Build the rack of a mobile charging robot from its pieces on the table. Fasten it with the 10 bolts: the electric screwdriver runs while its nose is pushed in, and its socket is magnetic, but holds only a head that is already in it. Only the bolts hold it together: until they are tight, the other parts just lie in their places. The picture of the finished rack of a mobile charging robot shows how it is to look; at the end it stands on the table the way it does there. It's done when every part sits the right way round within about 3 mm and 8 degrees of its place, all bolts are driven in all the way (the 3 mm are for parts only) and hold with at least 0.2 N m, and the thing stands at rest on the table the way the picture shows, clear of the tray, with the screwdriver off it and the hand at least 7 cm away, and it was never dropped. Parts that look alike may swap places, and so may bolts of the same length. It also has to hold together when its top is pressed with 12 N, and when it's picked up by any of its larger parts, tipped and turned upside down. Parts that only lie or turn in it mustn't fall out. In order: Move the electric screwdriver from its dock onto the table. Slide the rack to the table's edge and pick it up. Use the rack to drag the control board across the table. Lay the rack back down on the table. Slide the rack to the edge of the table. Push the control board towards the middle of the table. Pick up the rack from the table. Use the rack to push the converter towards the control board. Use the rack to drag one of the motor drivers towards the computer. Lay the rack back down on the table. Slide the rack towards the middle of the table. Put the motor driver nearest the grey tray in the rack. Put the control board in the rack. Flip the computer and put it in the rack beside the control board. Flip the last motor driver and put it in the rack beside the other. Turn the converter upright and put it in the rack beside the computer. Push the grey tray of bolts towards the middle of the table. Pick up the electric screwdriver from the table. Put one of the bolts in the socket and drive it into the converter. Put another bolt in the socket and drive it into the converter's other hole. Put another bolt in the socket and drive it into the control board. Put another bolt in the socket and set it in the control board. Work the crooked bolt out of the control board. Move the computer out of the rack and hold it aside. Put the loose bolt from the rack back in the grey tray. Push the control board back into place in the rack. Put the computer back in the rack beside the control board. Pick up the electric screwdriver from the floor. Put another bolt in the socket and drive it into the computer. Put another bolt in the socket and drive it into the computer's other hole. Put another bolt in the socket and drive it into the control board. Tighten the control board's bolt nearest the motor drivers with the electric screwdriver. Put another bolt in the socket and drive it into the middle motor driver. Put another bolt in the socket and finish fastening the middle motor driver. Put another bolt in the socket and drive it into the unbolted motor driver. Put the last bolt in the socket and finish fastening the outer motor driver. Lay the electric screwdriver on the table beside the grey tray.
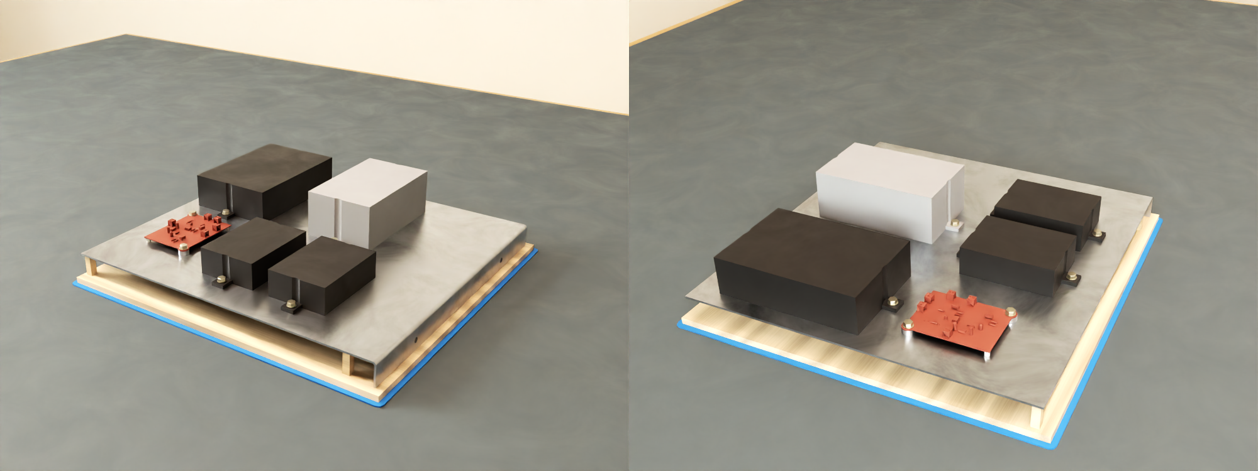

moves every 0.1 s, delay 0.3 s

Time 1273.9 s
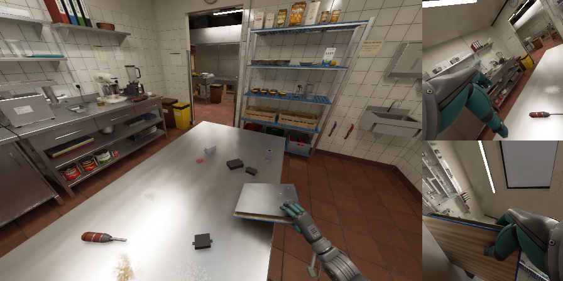C531 R582644343473533590469408524018t516523624i522557625m503556624r488554621e626621214 L386564257479587545534550421096t515512623i522394624m504394625r488393622e411551127 E454530

R501524493509501504500r500496499
R500524494508501503500
R499520495506500503500r500496498
R500511498503500502500r501495498
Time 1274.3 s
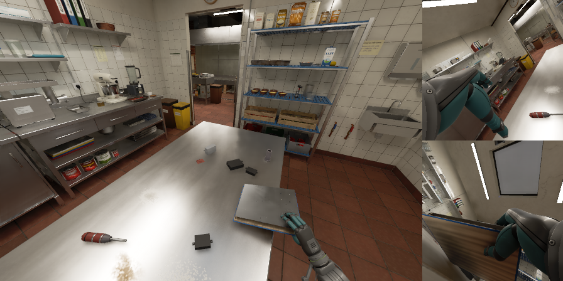C530 R582654338473520594474404513018t516523624i522557625m503555624r489554621e621626214 L385563257479587545534550420096t515512623i522394624m504394625r488393622e408551127 E454530

hold
hold
Rr500496498
hold
